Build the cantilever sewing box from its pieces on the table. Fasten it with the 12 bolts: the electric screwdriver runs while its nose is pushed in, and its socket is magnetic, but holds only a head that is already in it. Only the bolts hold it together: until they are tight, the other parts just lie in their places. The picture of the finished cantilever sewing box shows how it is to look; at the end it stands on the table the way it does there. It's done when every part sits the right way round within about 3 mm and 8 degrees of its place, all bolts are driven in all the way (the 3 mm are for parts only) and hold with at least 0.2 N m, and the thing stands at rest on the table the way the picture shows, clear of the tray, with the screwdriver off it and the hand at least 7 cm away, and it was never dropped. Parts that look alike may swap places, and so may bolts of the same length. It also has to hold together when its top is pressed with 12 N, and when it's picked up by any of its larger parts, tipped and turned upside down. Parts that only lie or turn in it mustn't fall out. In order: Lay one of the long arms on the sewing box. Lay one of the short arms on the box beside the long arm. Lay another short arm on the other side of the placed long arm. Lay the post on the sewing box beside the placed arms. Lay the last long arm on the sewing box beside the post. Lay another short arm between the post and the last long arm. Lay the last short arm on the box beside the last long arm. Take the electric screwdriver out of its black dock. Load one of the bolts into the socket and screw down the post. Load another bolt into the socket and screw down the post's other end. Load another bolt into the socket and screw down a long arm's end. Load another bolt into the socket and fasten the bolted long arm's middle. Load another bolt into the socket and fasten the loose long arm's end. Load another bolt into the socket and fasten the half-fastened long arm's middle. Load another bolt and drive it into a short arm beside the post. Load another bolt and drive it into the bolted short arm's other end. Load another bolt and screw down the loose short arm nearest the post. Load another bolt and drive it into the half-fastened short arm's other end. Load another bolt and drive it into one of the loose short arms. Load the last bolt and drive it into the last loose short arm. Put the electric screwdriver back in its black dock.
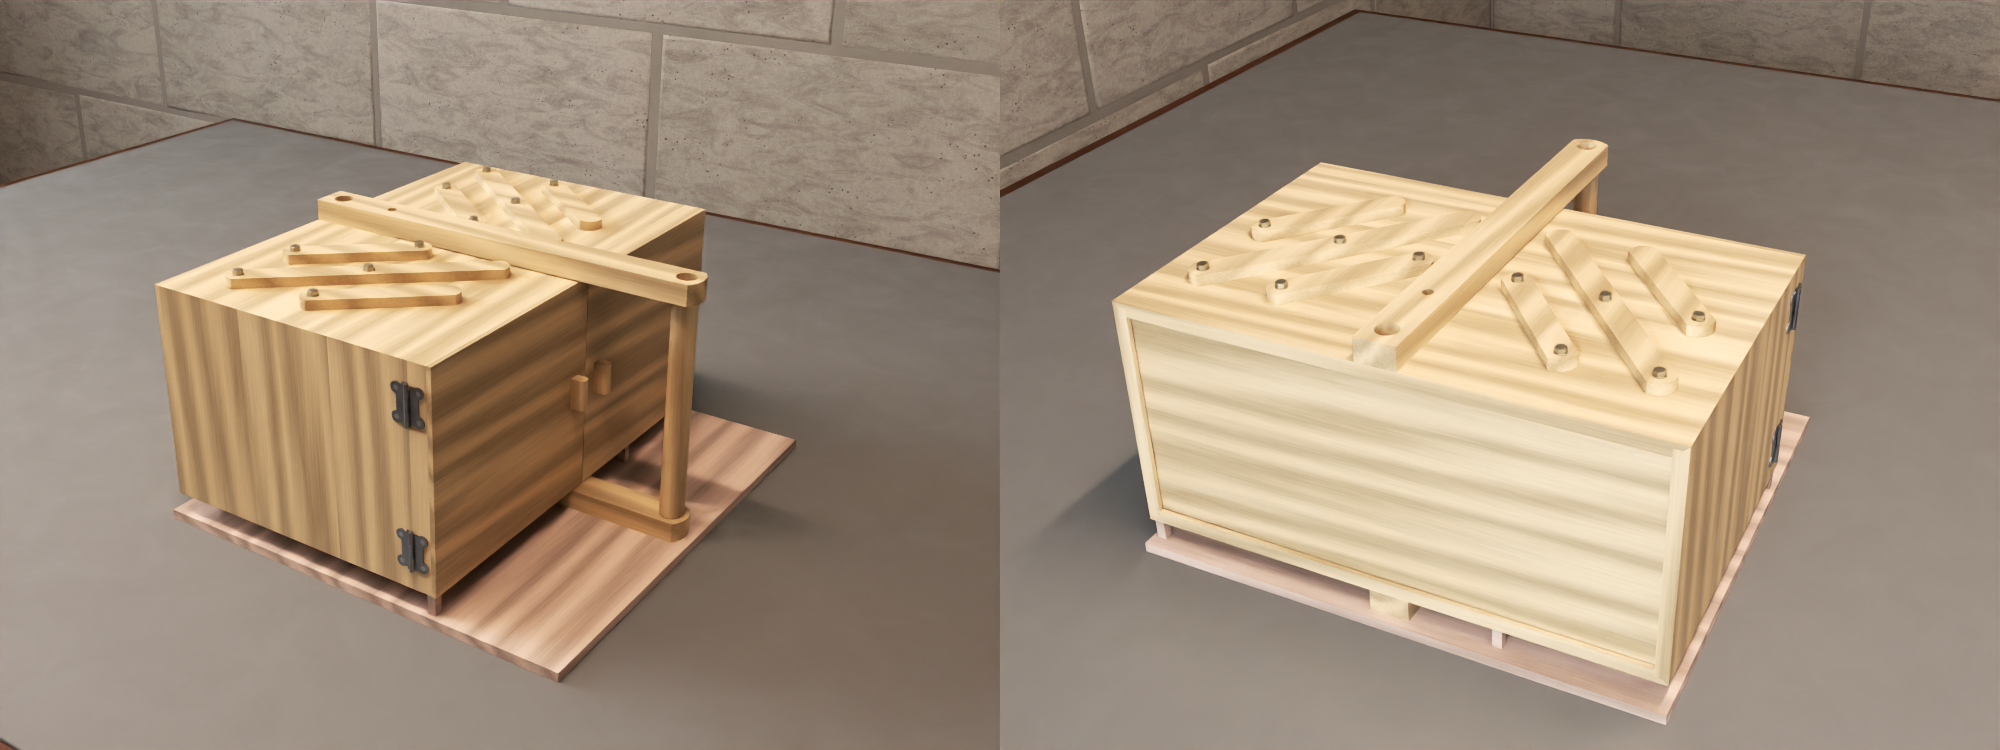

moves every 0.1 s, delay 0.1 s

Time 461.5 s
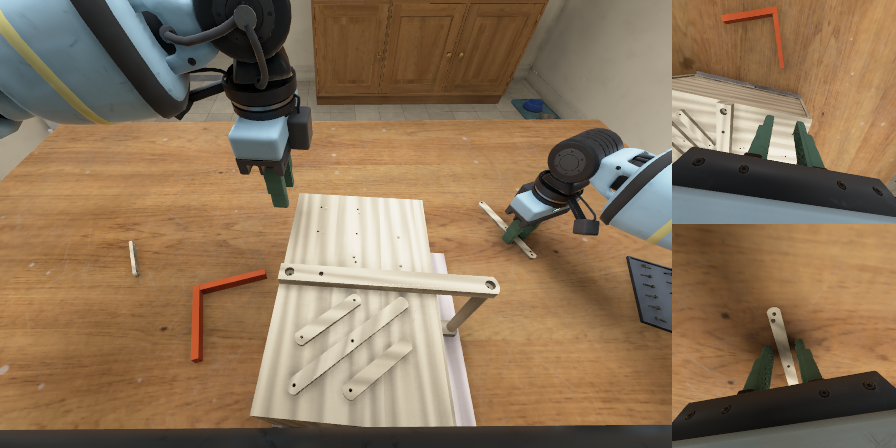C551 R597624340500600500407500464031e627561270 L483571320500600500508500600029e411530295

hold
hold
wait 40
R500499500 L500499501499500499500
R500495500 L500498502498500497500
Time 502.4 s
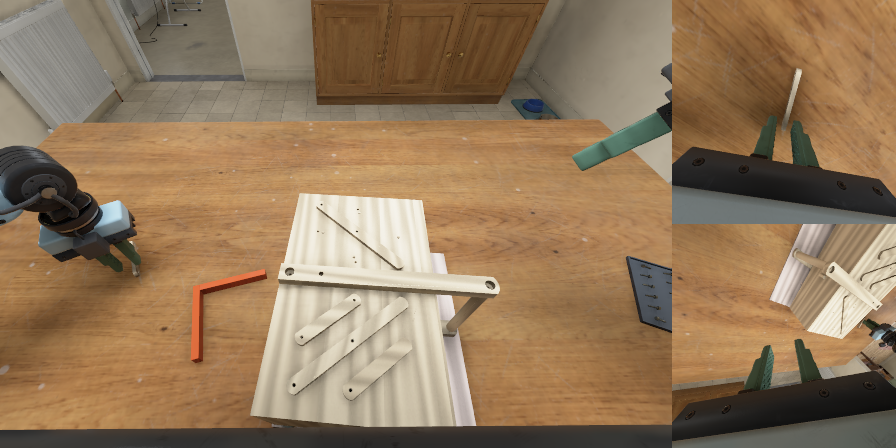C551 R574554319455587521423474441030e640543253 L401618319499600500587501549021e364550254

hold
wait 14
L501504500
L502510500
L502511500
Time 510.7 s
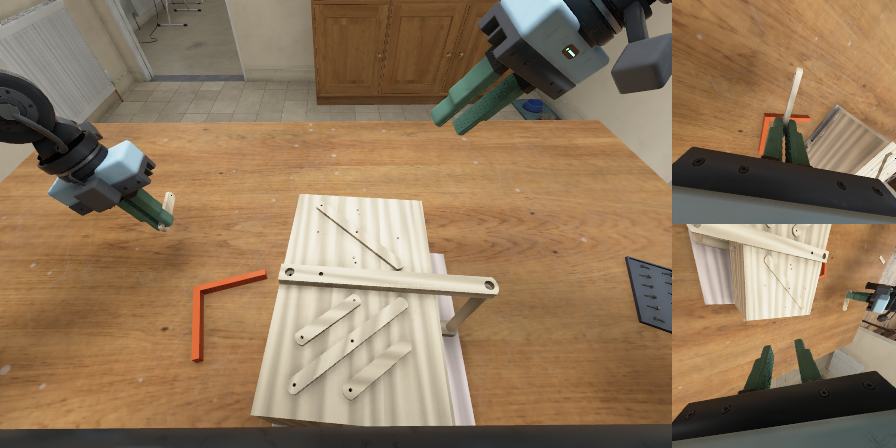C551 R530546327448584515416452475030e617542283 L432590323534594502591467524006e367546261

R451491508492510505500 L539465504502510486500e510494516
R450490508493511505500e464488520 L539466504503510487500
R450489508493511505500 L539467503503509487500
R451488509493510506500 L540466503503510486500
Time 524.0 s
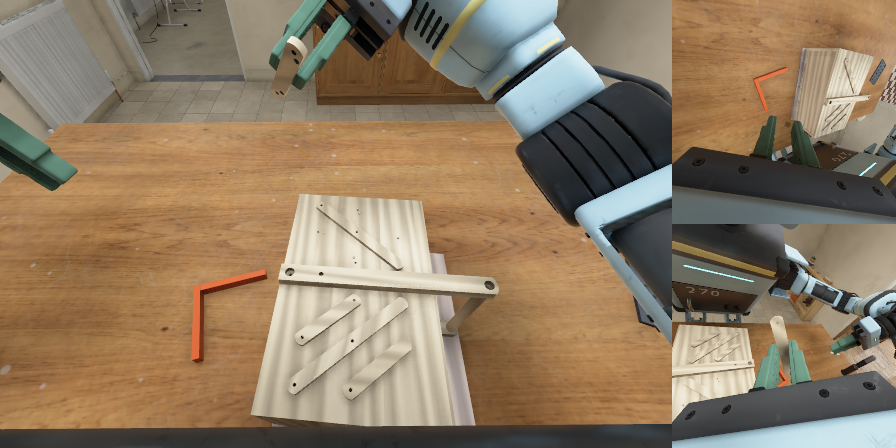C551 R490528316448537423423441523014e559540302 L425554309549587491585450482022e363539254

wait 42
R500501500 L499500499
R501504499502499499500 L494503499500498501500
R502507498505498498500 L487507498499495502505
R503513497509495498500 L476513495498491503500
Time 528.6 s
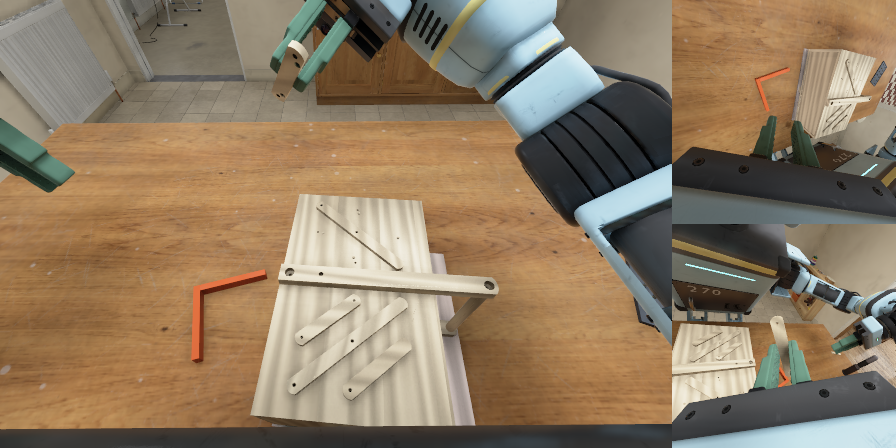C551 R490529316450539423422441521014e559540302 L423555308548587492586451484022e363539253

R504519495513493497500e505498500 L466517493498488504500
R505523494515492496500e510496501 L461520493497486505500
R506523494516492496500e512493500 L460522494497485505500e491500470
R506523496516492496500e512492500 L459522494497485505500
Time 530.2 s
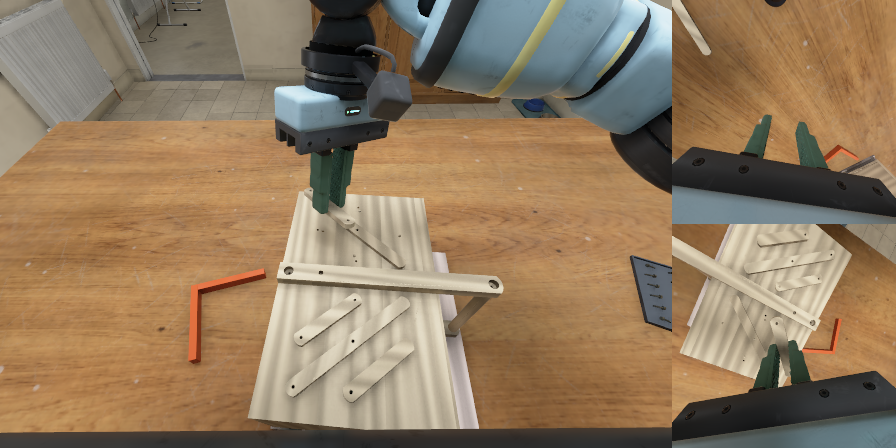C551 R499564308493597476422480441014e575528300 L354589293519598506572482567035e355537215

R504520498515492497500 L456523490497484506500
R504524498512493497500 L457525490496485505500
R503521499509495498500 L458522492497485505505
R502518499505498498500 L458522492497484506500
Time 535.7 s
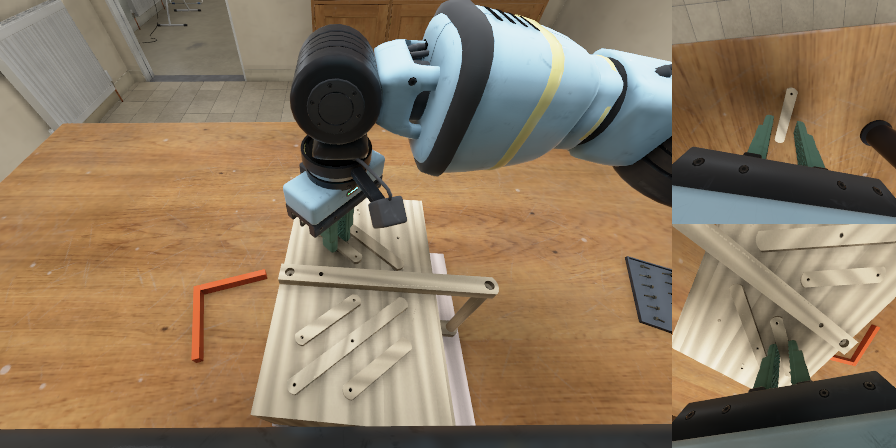C551 R501582308500600499430500429014e577533301 L313619285499600499529501596030e355544225

R500504499501500501500
hold
R500500500500500500500
hold
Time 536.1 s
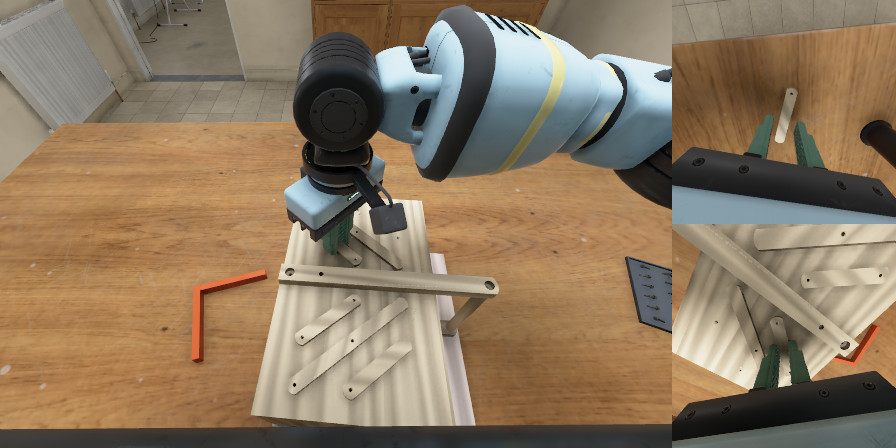C551 R501583308500600500430500429014e578534301 L313619285499600499529501596030e355544225

R500500500
hold
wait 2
R500501500
R500502500
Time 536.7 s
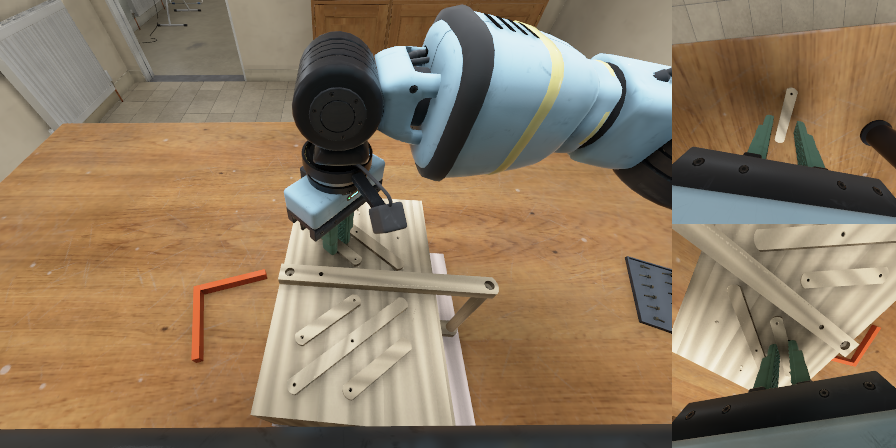C551 R501583308500600500430500429014e578534301 L313619285499600499529501596030e355544225

R500503500
R500503500
R500503500
hold
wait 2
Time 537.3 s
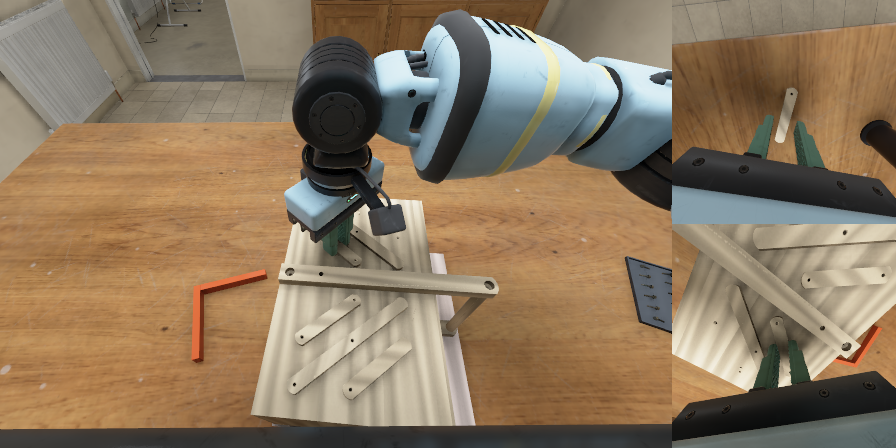C551 R501584308500600500430500429014e578534301 L313619285499600499529501596030e355544225

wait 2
Re499518501
hold
R500502500
R500501500
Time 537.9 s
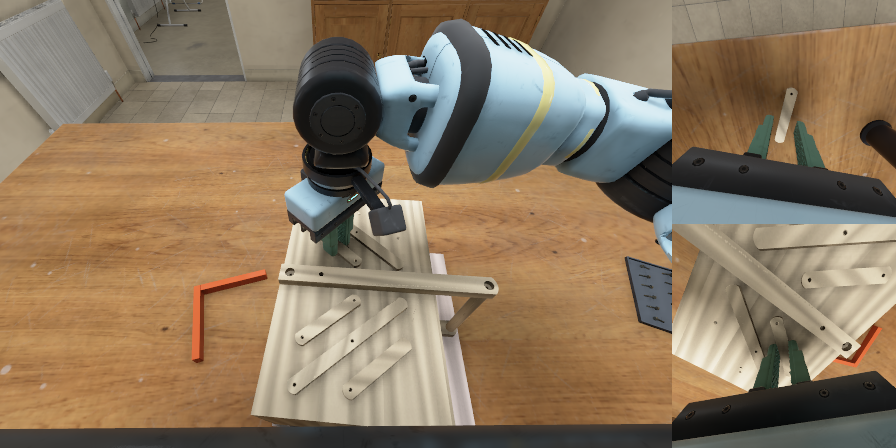C551 R501584308500600500430500429014e577538301 L313619285499600499529501596030e355544225

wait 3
R500500500500500500514
hold
R500496500500500500504
R500489499
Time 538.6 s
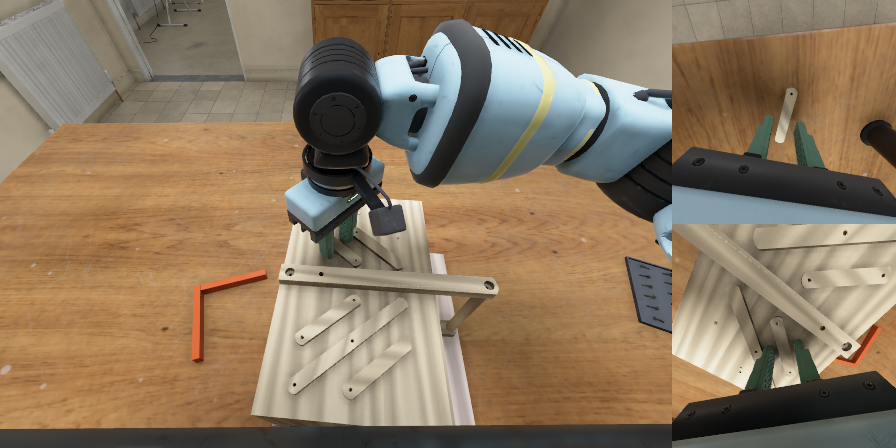C551 R501584308500600500430500429028e577538301 L313619285499600499529501596030e355544225

R500482500
R500478500
R500479500
R500484500
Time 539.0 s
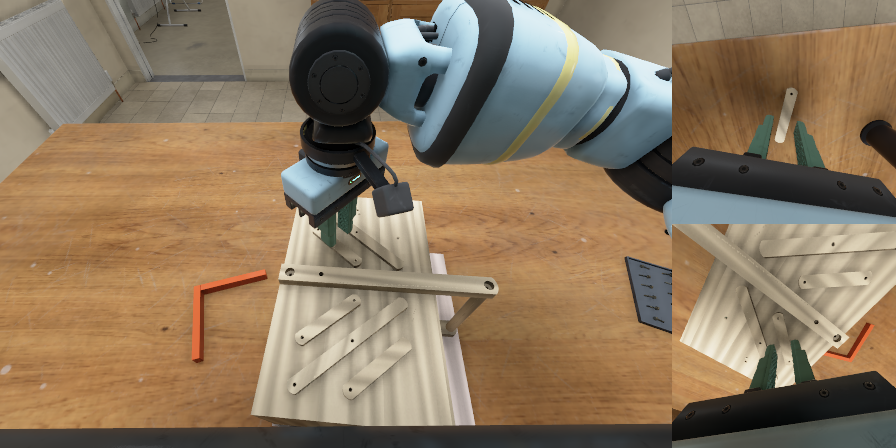C551 R501576308500600500430500429021e577535301 L313619285499600499529501596030e355544225

R500490500
hold
hold
hold
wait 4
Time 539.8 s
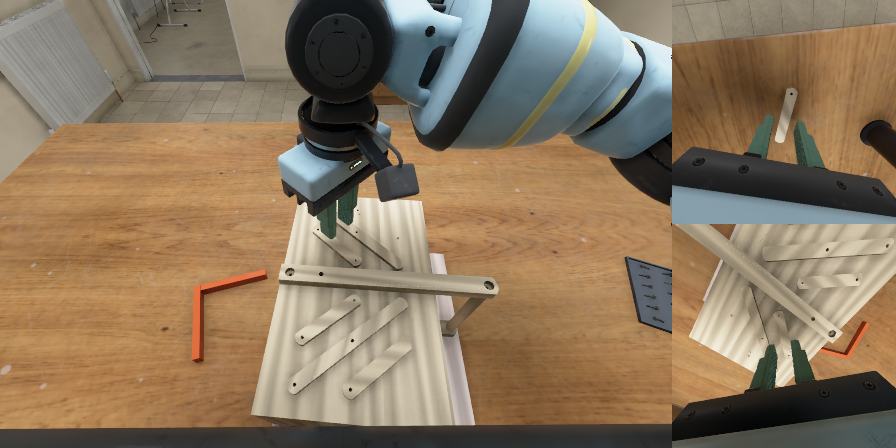C551 R501573308500600500430500429021e577533301 L313619285499600499529501596030e355544225

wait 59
L500504500
L501509501
L501512501
L500510501
L500508500500500499500
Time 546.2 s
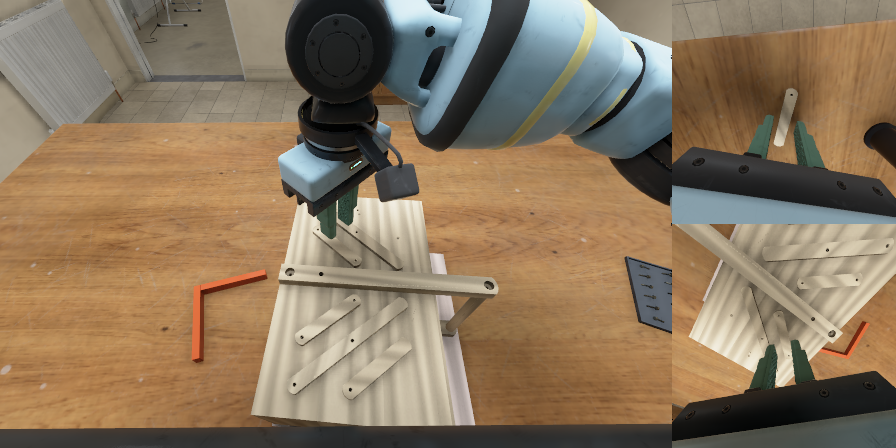C551 R501573308500600500430500429021e577533301 L313622285499600499529501596030e355545226

L500506500
hold
hold
L500500500500500500470
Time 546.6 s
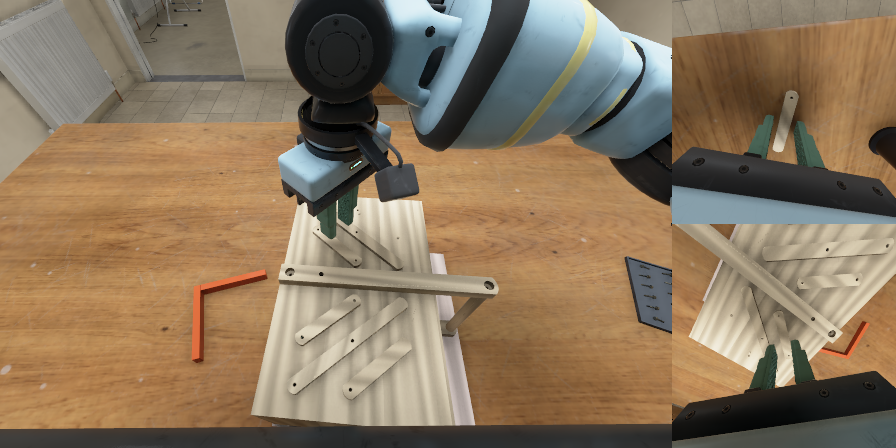C551 R501573308500600500430500429021e577533301 L313624285500600499529501596030e355546227

hold
hold
hold
hold
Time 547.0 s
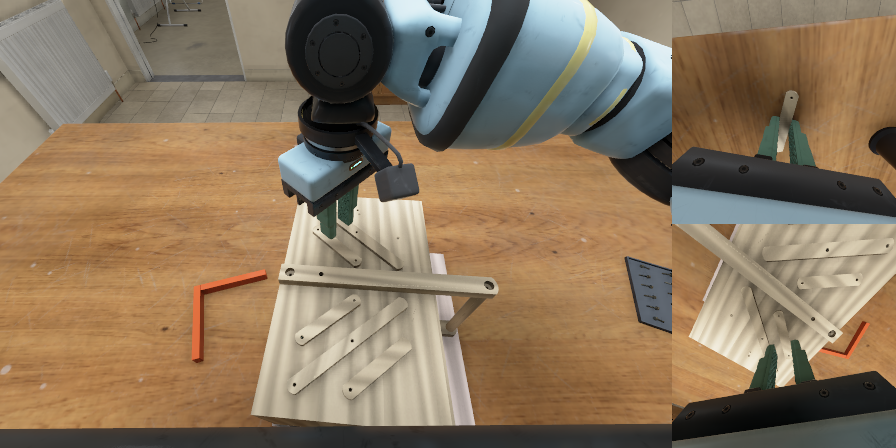C551 R501573308500600500430500429021e577533301 L313624285500600499529501596015e355546227

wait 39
R504499500 L500497500
R511497501 L500492500
R522495501 L502485500
R532493502e531492492 L506481500
R540491503e539484487 L515479503500501500500
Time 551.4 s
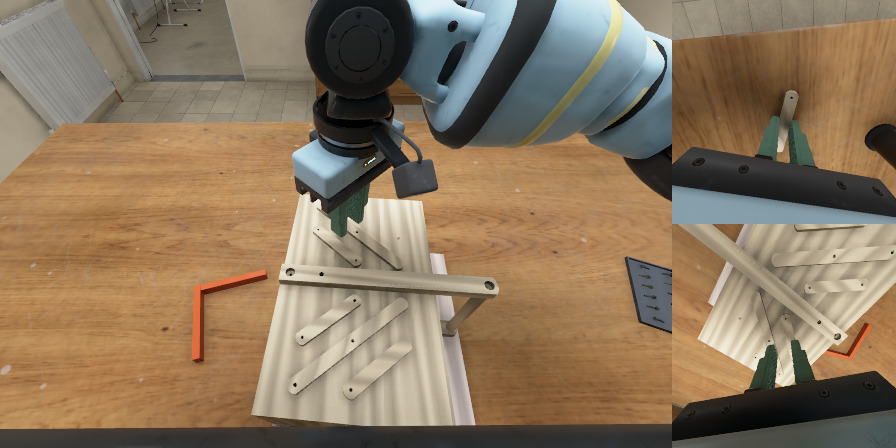C551 R506571308500600500430500429021e581533300 L313621285500600499529501596014e355545226

R544489503 L525481504500502500500e499491486
R546491503e540495483 L535484506500503500500
R546493504 L543487508500503500500e499495487
R546489505e538496479 L546485509500503500500
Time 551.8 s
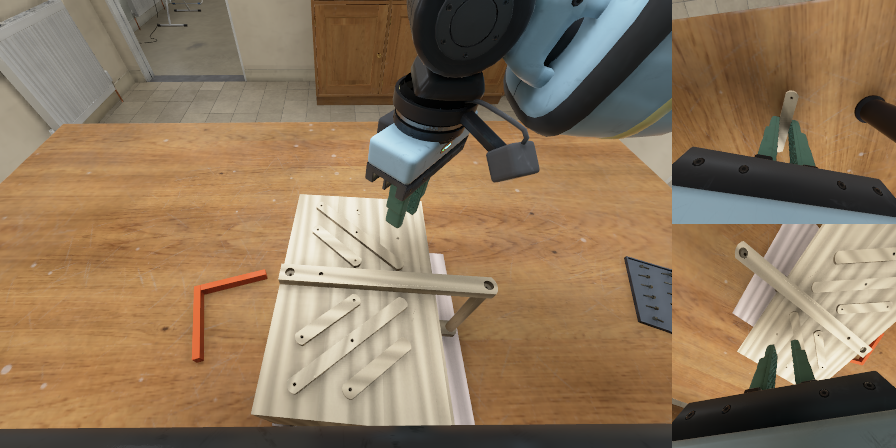C552 R524569310500600499430500429021e598530294 L323614287499600499532501595014e355541221

R547494502 L549490507499503499500e500500493
R547488503e536493474 L548486509500503499500
R548492502e534491471 L549491509499504499500e500503501
R547488504 L547488510500503499500
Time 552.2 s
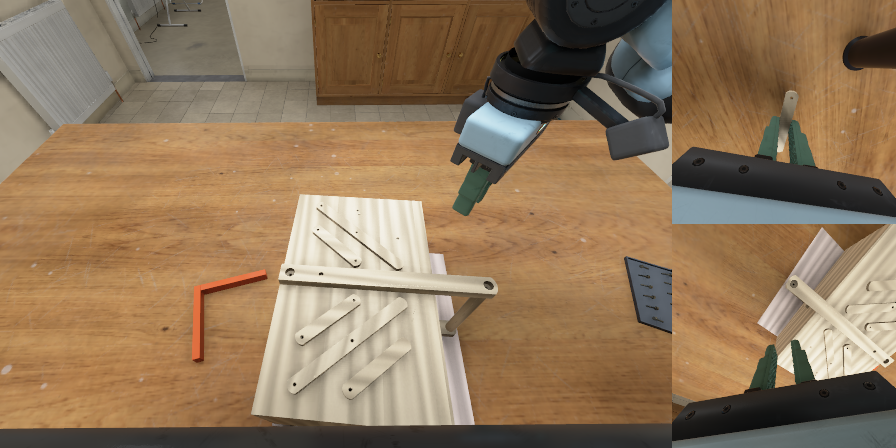C551 R544565311500600499430499429021e614530285 L344609290499600499536501593014e355538217

R546493503 L547491508500503499500
R545489504e524500475 L546487509500503500500
R545492504 L547489509500504500500e500506514
R543491504e518501477 L547490509500504500500
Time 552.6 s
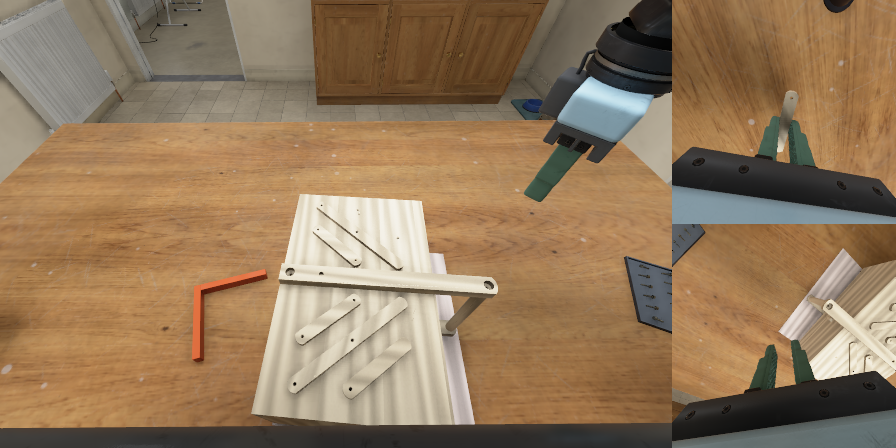C551 R564560313499600500430499429021e627529273 L364604295499600499540501591014e355539220

R540493503 L548492508499503499500
R531489503 L548487509500503499500
R522496502 L550490507500503499500
R512497501 L550488507500503500500
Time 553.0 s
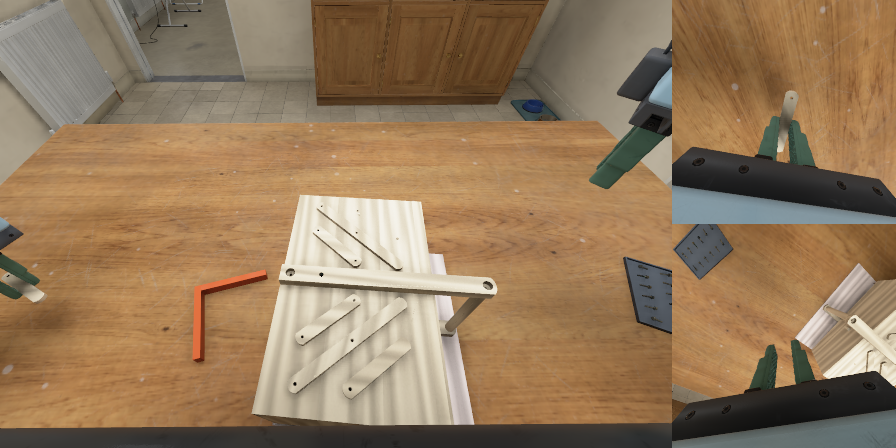C551 R581556314499600500430499429021e633529264 L384599298499600499545501589014e355543228

R505499500 L551489507500503500500
L550490508500504500500
L548491509499504500500
L548490509500503499500
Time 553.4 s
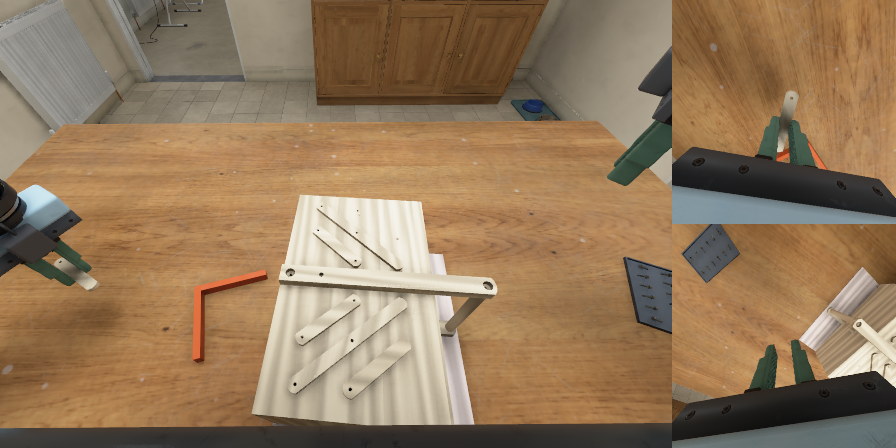C551 R584555314500600500430500429021e634529263 L406594301499600500549501587014e359548242

L549489509500503499500
L549489508500503500500
L549490509500503500500e526500543
Re500499499 L549491509500504500500e527491540
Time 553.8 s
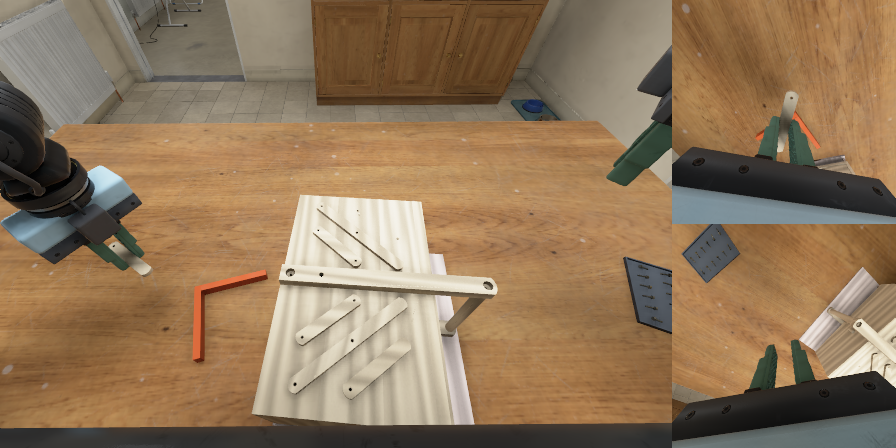C551 R584555314500600500430500429021e634529263 L427590305499600499554501584014e368553261

L548489508500504500500e528484538
L548489507500503499500e531483535
L549490506500503499500e533482533
L549489507500503499500e536482531
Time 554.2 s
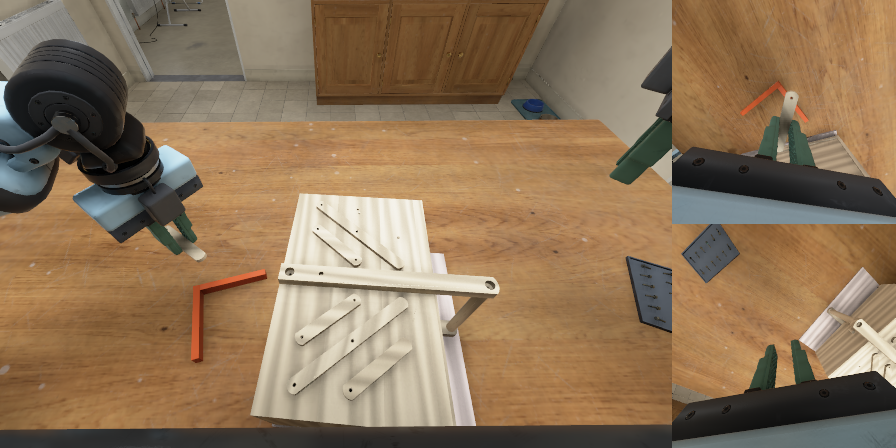C551 R584555314500600499430499429021e634528262 L448584309499600499558501582014e380546277

L548490508500503500500
L548489509500503500500
L548490508500504500500e541483522
L548492506500504499500e541479518
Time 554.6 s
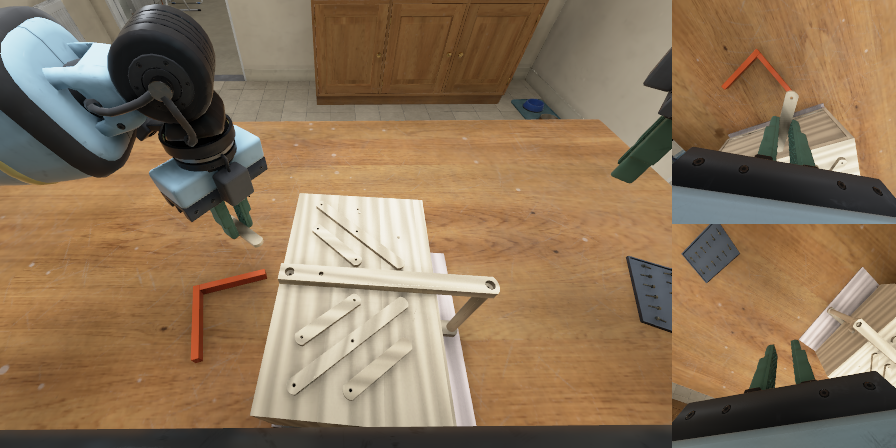C551 R584554314500600500430500429021e634528262 L469579312499600499561501579014e397540290

L548494506501503499500
L549498505501503500500
L549498505500503500500
L549499505500503499500
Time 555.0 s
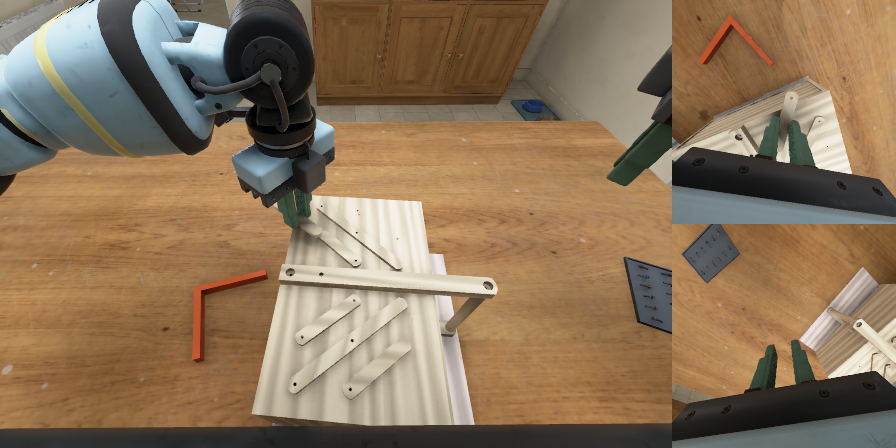C551 R584555314500600500430500429021e634528262 L490578315499600499566501576014e416535298

L549500504501503499500
L543503503501503500500
L535506503
L523509503500501499500
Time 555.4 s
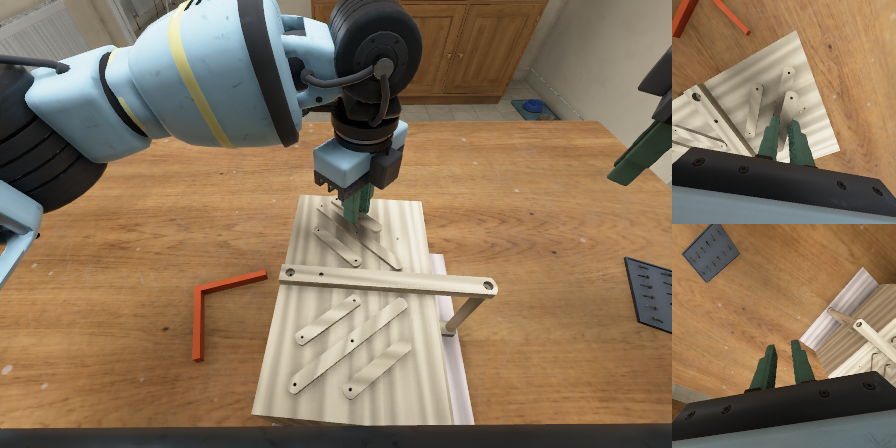C551 R584555314500600500430500429021e634528262 L510578317499600499569501573014e436534301

L510512502
L502510501
L500506500
hold
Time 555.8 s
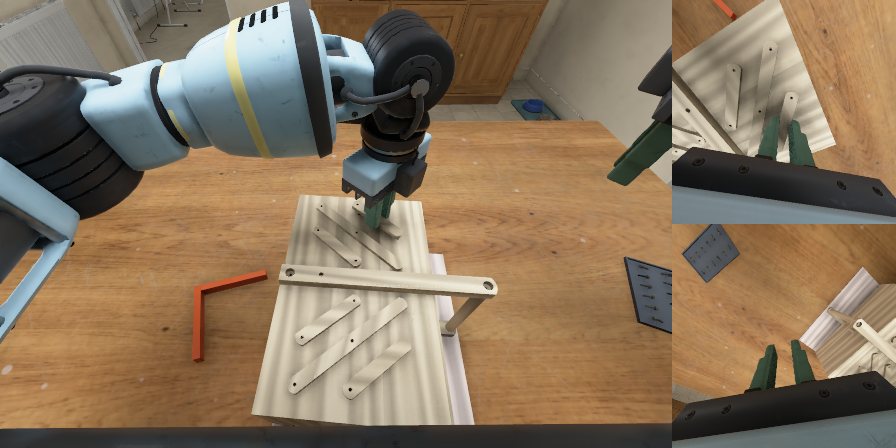C551 R584555314500600500430500429021e634528262 L516582318500600499569501572014e442537301

L500501500
hold
L500500500
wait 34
L500501500500501500500
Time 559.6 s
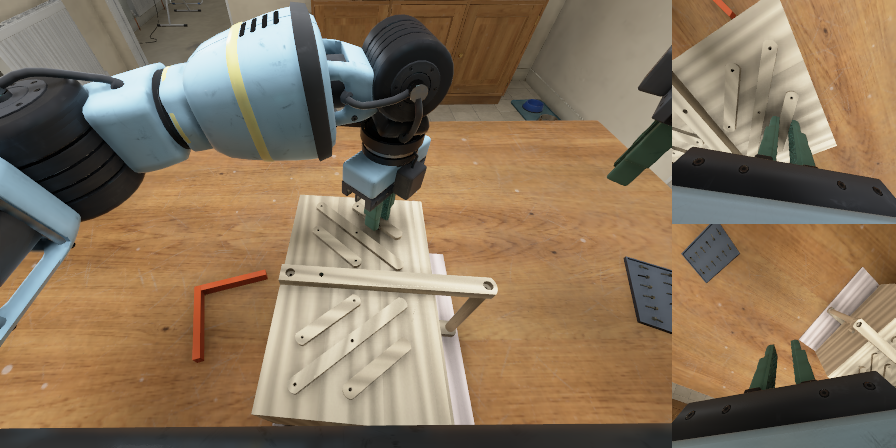C551 R584555314500600500430500429021e634528262 L516583318500600499569501572014e442537301

L500503500
L500504501
hold
hold
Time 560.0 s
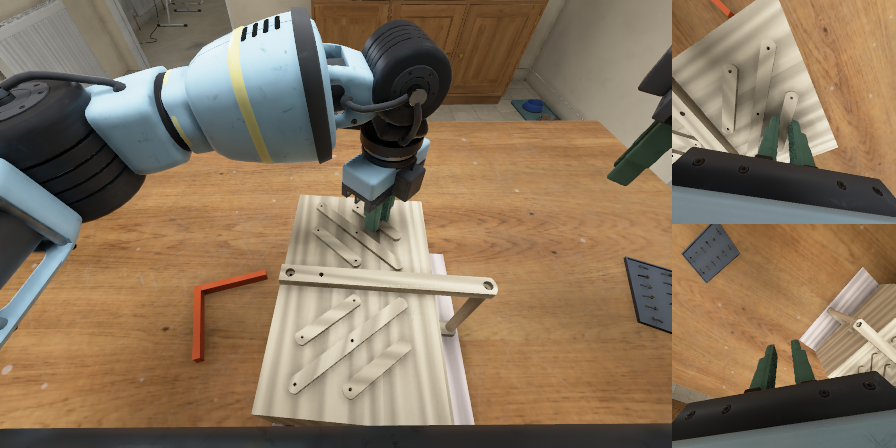C551 R584555314500600500430500429021e634528262 L516584318500600499570501571014e442538301

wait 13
L501499500
hold
hold
hold
hold
hold
hold
hold
L500501500
L500502500
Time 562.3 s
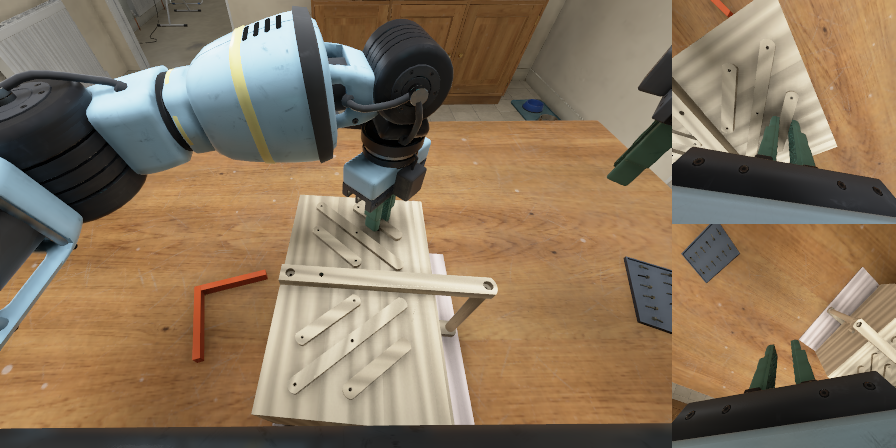C551 R584555314500600500430500429021e634528262 L516584318500600499570501571014e442537301

L500503500
L500504500
L500504500
hold
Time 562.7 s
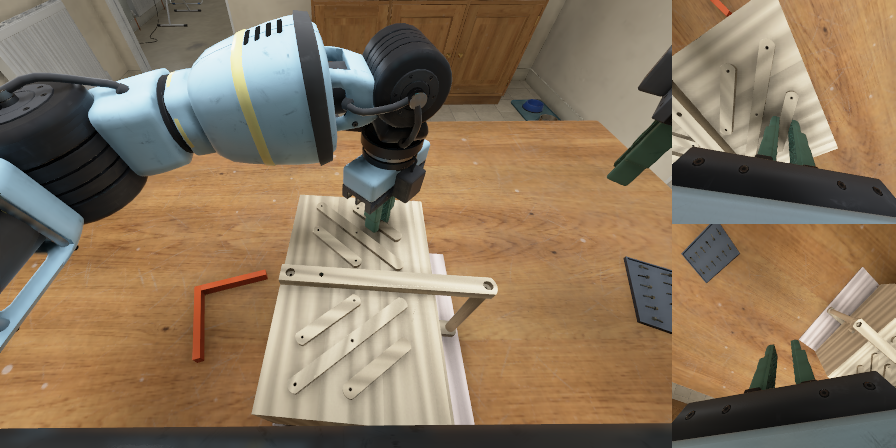C551 R584555314500600500430500429021e634528262 L516585318500600500570501571014e442538301

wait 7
L500502500
hold
L500501500
hold
L500501500500500500515
hold
L500498500
L501491500500500500491
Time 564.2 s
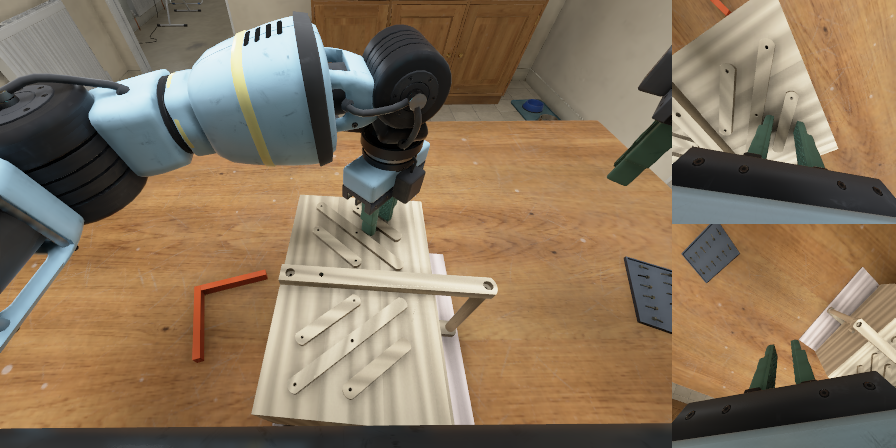C551 R584555314500600500430500429021e634528262 L516585318500600500570501571029e442538301

L501484500
L501479499
L501478499
L500482499
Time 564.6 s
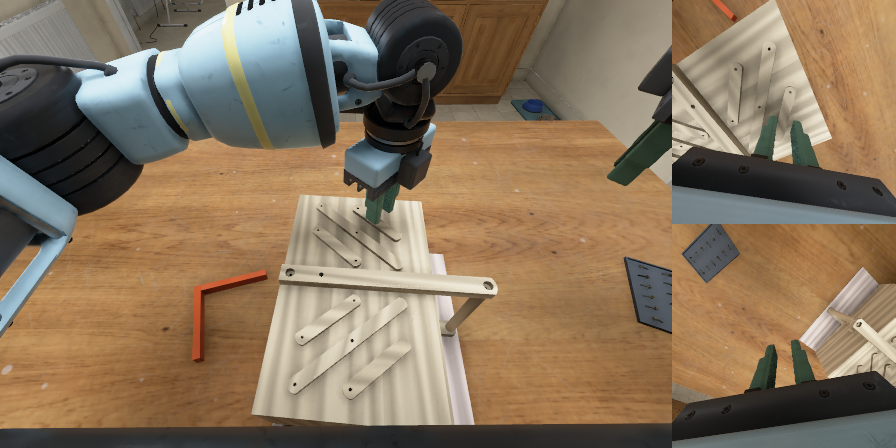C551 R584555314500600500430500429021e634528262 L517578318500600500570501571020e442535301

L500488500
L500495500
hold
L500500500
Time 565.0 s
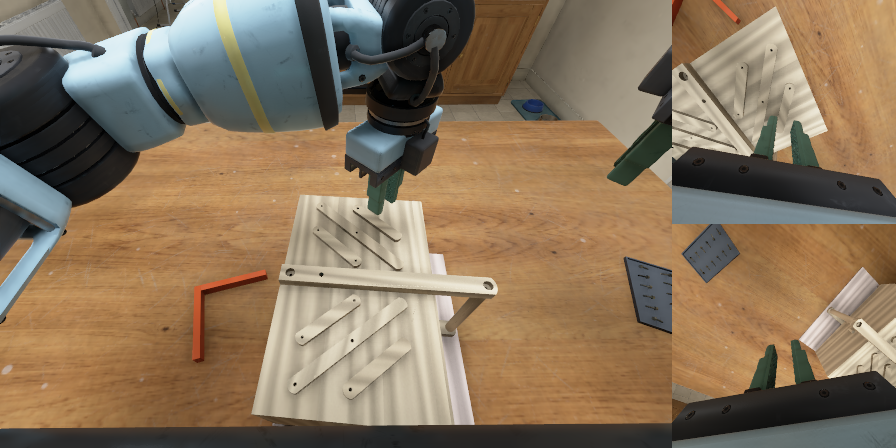C551 R584555314500600500430500429021e634528262 L517574318500600500570501571020e443532300

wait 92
R500499500 L499499501
R501493499e499506504 L498492501
R500484499501500500500 L499483501e500484497
R500477500e496494505 L500476501501500500500e501475496
R500473500e496485503 L500473500e501471494
